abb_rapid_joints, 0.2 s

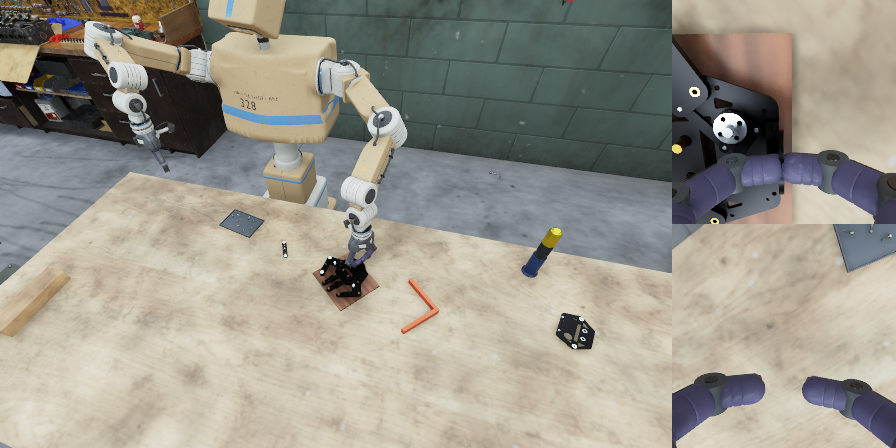R joints 129 34 -121 109 -72 26 107, 382 -269 253, 0 0 -100, 58 81 0, 21, tips 0 -19 130, 0 19 131. L joints 88 44 -117 66 -62 9 77, 439 437 32, 1 0 -100, -79 61 0, 0, tips 0 6 128, 0 -7 128. Torso joints 497. Base. Camera 1062 582 916, -64 -23 -73, -29 96 -5
T_ROB_R: MoveAbsJ [128.6,33.6,-120.7,108.9,-72.1,26.0,106.7], vmax, fine, tool0;
T_ROB_R: g_MoveTo 21.3;
T_ROB_R: Set_thumb [0.0,-19.3,130.1];
T_ROB_R: Set_index [0.0,18.6,130.8];
T_ROB_L: MoveAbsJ [88.0,43.8,-116.6,66.2,-62.1,8.6,77.4], vmax, fine, tool0;
T_ROB_L: g_MoveTo 0.0;
T_ROB_L: Set_thumb [0.0,5.7,127.7];
T_ROB_L: Set_index [0.0,-6.5,128.0];
Set_torso [497.4];
Set_base [0.0,0.0,0.0];

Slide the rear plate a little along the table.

T_ROB_R: g_MoveTo 21.5;
T_ROB_R: Set_thumb [0.0,-19.6,130.1];
T_ROB_R: Set_index [0.0,18.5,130.9];
T_ROB_L: MoveAbsJ [87.7,46.0,-115.1,71.1,-62.6,5.8,81.8], vmax, fine, tool0;
T_ROB_L: Set_thumb [0.0,1.5,125.5];
T_ROB_L: Set_index [0.0,2.9,124.2];
Set_base [0.0,-0.2,0.0];
